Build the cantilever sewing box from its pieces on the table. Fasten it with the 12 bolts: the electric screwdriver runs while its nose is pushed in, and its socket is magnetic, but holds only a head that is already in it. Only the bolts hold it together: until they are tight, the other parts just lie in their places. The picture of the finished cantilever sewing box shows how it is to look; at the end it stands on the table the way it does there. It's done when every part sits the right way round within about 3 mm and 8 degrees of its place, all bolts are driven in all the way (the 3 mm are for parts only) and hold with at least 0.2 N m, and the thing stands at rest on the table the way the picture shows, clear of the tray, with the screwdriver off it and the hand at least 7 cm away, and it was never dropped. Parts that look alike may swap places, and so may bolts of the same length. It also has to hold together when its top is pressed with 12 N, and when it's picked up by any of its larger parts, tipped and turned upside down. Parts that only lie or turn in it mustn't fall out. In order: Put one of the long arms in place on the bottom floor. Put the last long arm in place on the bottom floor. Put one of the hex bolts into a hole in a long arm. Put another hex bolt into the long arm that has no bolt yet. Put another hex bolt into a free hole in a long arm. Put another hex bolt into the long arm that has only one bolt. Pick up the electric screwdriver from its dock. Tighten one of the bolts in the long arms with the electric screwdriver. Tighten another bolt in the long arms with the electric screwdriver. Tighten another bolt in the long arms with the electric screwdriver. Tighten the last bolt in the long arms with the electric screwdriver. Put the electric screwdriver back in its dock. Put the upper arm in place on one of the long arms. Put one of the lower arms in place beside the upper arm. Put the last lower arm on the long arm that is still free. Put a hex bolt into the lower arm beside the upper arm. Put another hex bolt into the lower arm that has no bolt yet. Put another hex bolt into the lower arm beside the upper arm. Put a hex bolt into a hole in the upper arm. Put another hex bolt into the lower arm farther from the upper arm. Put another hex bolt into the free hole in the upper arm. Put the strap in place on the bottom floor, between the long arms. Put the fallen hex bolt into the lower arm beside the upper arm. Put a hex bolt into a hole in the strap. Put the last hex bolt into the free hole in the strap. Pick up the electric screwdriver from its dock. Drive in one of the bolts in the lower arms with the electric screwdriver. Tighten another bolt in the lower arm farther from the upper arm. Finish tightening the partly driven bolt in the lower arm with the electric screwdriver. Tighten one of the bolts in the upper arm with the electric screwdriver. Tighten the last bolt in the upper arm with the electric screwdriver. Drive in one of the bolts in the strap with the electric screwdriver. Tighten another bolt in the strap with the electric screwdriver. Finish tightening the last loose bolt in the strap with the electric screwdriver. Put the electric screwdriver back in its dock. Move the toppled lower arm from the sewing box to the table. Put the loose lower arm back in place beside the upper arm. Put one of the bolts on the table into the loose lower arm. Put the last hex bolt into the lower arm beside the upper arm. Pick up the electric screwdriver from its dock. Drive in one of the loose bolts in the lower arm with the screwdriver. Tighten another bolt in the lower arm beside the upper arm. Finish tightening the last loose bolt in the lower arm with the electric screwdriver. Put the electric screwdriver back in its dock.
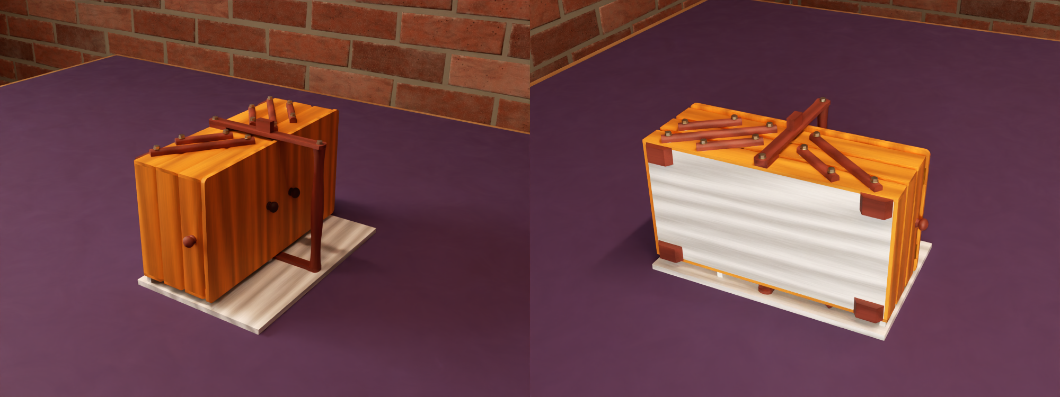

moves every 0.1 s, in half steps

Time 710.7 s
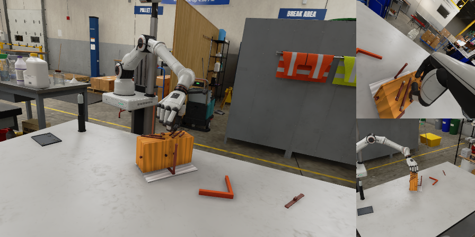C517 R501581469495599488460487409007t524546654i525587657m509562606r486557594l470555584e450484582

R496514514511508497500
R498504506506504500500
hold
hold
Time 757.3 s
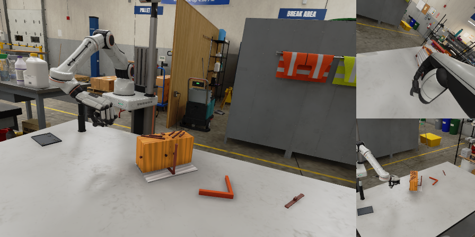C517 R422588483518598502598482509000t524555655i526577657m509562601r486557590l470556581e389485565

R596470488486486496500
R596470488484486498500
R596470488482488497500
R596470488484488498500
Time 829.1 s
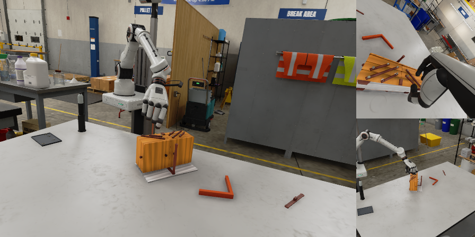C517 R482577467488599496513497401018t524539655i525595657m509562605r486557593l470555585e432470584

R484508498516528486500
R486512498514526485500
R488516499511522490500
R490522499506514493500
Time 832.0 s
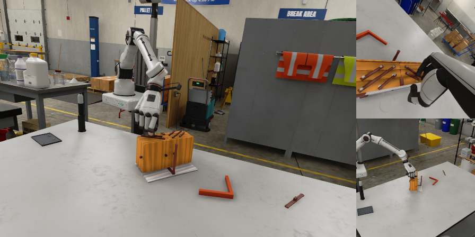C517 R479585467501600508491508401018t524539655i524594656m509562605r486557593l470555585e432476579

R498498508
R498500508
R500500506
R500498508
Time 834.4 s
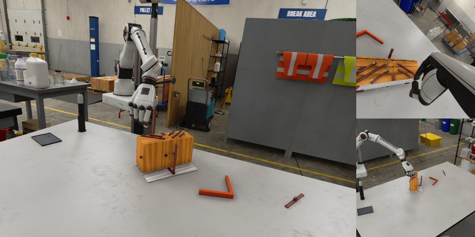C517 R472578469501600509491509401000t525551653i527577655m509561594r486558584l471557576e428470583

hold
hold
Ri500501500m499500503r500500503l500499503
Rm499500503r500500503l500500503
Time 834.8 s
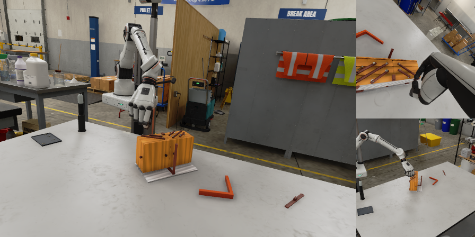C517 R472578469500600509491509401000t525553654i526581657m509561601r486557590l470555581e428470583

Rm500500503r500500503
Rm500501503r500500503
Rl500500501
Rm500501502
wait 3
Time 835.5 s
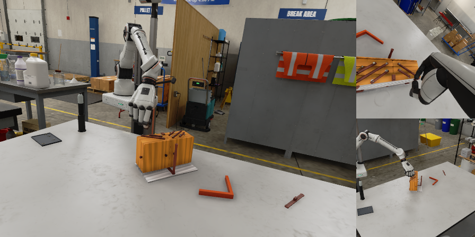C517 R472578469500600509491509401000t525553654i526581657m509562605r486557594l470555584e428470583

hold
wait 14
R487494501501502498500
R473490501500506494500
R458490502501508488500
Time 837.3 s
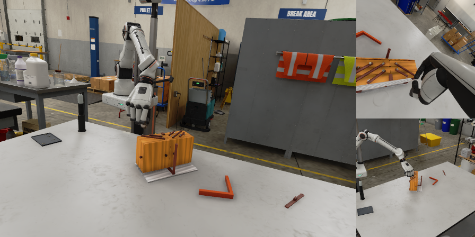C517 R470578469503600509489509401000t525553654i526581657m509562605r486557594l470555584e426469583

R448496503502510486500
R434502506503514482500
R425506510502516478500
R422510515500518477500
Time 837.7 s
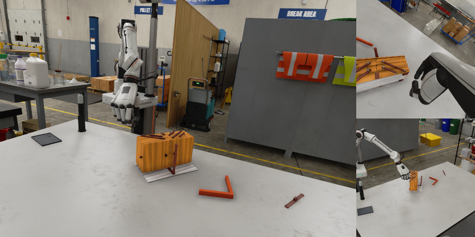C517 R455578470519598509480513403000t525553654i526581657m509562605r486557594l470555584e418464586

R423512519500520477500
R432512522499520479500
R441512520496518483500
R452512517497516489500
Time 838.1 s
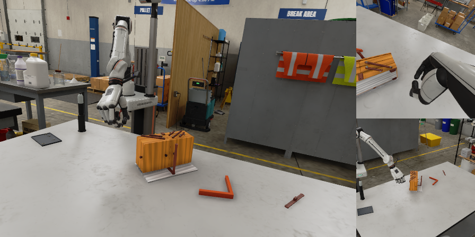C517 R441581474535594503468515406000t525553654i526581657m509562605r486557594l470555584e410460589

R462508513498514491500
R477504509498508493500
R490500506
hold
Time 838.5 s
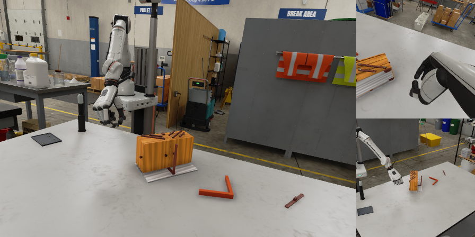C517 R437582475538592500464515408000t525553654i526581657m509562605r486557594l470555584e408459591

hold
hold
hold
hold
R497502503501502498500
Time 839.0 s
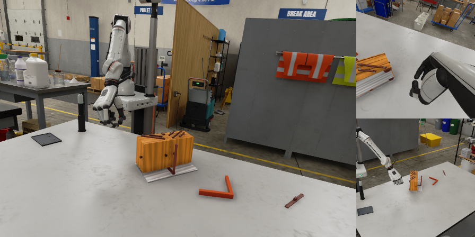C517 R437582475538592500464515408000t525553654i526581657m509562605r486557594l470555584e408459591

R493506504499506496500
R486510507496508493500
R481512510494512490500
R473516509494516490500
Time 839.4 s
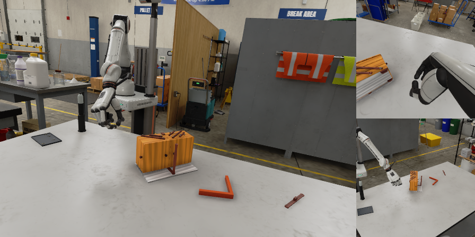C517 R435585476543590496459515410000t525553654i526581657m509562605r486557594l470555584e407459591

R465518509492518492500
R455520513492522492500
R446522519492526492500
R435526520493528496500
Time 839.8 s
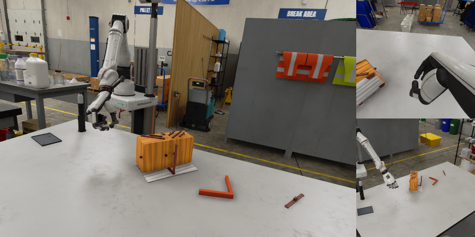C517 R424590478547586481444513418000t525553654i526581657m509562605r486557594l470555584e405458591

R428526525494528500500
R427526527495528503500
R430524531497526503500
R439522530499522504500
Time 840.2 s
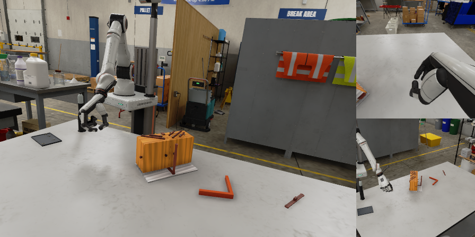C517 R409595483541586470429510431000t525553654i526581657m509562605r486557594l470555584e402458592

R450516526498518506500
R464512520499514504500
R481506511
R492502506501502502500
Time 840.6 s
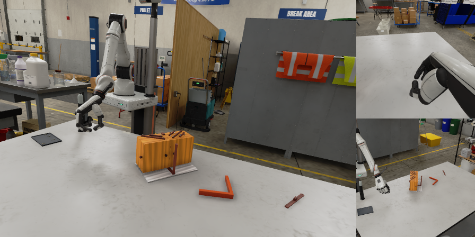C517 R402597486537586466423508437000t525553654i526581657m509562605r486557594l470555584e401458592

hold
hold
hold
hold
R497500503
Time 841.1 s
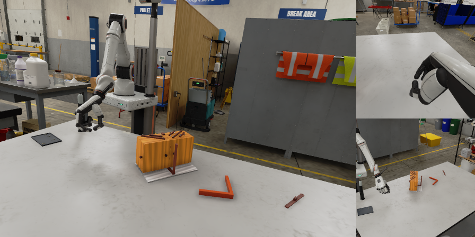C517 R402597486536587466423508437000t525553654i526581657m509562605r486557594l470555584e402458592

R487504509498506501500
R473508516497514503500
R460514519498520506500
R449520520500524508500
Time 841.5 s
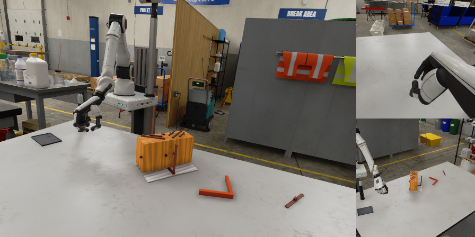C517 R398599487533587463419506442000t525553654i526581657m509562605r486557594l470555584e401458592

R439526521499530512500
R432526522500534515500
R433524518503536513500
R436524516505536514500
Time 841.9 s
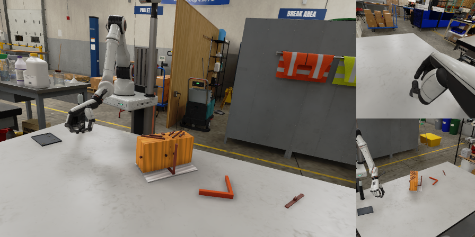C517 R382605492514589457406498465000t525553654i526581657m509562605r486557594l470555584e402461587

R440522517505536512500
R442516518505536512500
R446514519506536510500
R449512520506538508500
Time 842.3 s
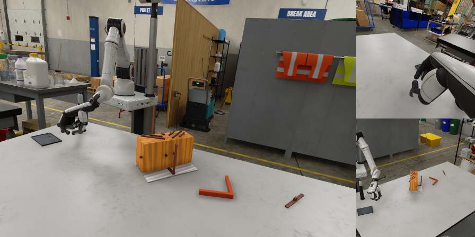C517 R368609495497591459401492491000t525553654i526581657m509562605r486557594l470555584e402466581

R451512520507538506500
R454512519507538504500
R456510518506538502500
R462510519506538500500
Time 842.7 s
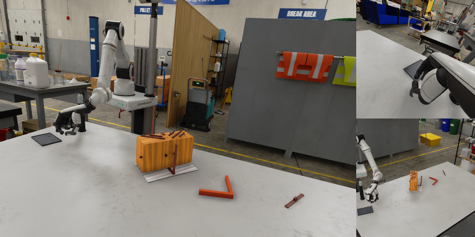C517 R357612500484593466402490519000t525553654i526581657m509562605r486557594l470555584e401471576

R466512520507536498500
R468512519505536495500
R471512515504536493500
R476510514504536491500
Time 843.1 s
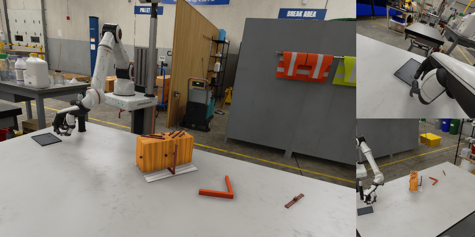C517 R351615504480594474411493544000t525553654i526581657m509562605r486557594l470555584e398475571

R478510515503536488500
R481510511502534486500
R483514510501530488500
R485514509501524490500
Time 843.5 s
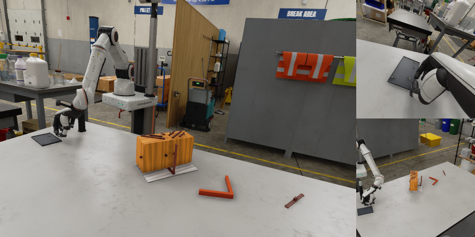C517 R347618507482596480425500566000t525553654i526581657m509562605r486557594l470555584e394480568

R492510506502514494500
hold
R499498502
hold
hold
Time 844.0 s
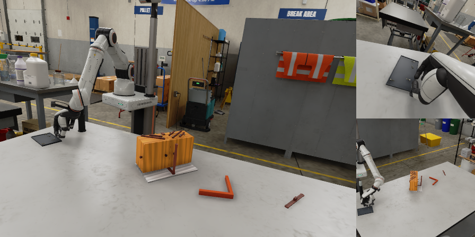C517 R346619507484597482429501570000t525553654i526581657m509562605r486557594l470555584e392481567

hold
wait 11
R494498498497500497500
R486500492492500492500
R478504488488500489500
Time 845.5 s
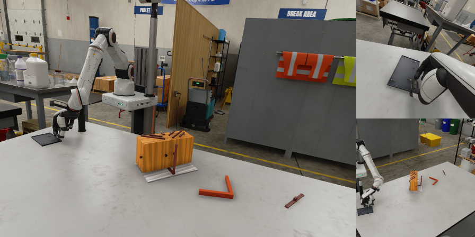C517 R344619506486597479429505570000t525553654i526581657m509562605r486557594l470555584e391481568

R480510491488498489500
R489510495491498494500
R496508499
R500504500
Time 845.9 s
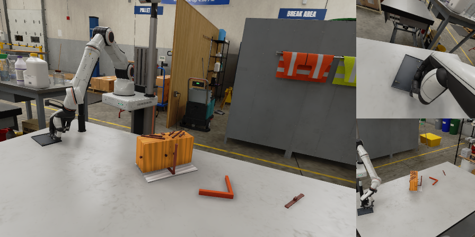C517 R342622504492596474429512569000t525553654i526581657m509562605r486557594l470555584e388480569

hold
R499500502
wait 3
Rt500505500i500495500
hold
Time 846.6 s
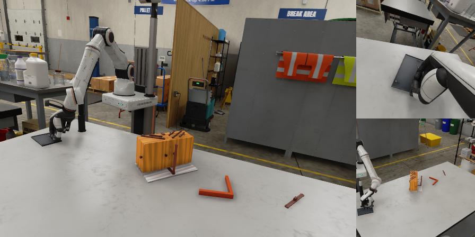C517 R342622504491596474429512569000t525555655i526578656m509562605r486557594l470555584e388481568

hold
Rt500499500i500500501
R499496502t500500499i500499499m500500499r500500498l500500499
R499492502t500501499m500500497r500500497l500501498
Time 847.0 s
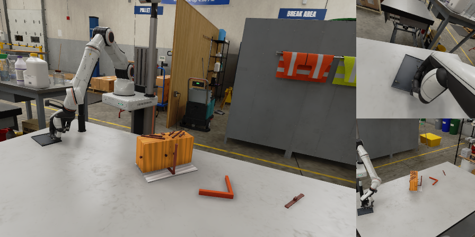C517 R342622504491596474429512569000t524556654i526577657m509561605r486557593l470555584e388480568

R499488502r500501497l500501497
R499486502i500499500m500500497r499501498
R499486502r499500498
R499488502r500500499l500500499
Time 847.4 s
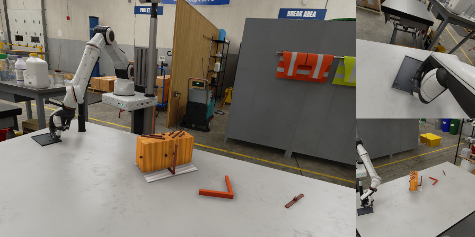C517 R342619504491596474429512569000t525556654i526576656m509562601r486558590l470556581e388479570

R499490502r500500499
hold
hold
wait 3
R506496510
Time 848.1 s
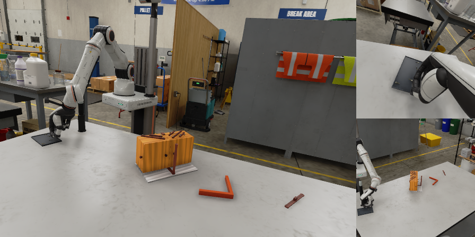C517 R342619504491596474429512569000t525556654i526576656m509562601r486558590l470556581e388478570

R518494519t500499500i500502500m499500502r500500502l500500502
R525492525t500497500i500504500m499500503r500500503
R525492525r500500503l500500503
R515494520t500497500m500500503r500500503
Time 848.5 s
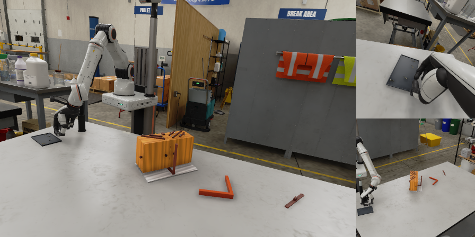C517 R347618508491596473429512569000t524554654i526579656m509562604r486558592l470556583e391475572

R506496510l500499502
Ri499501500
hold
hold
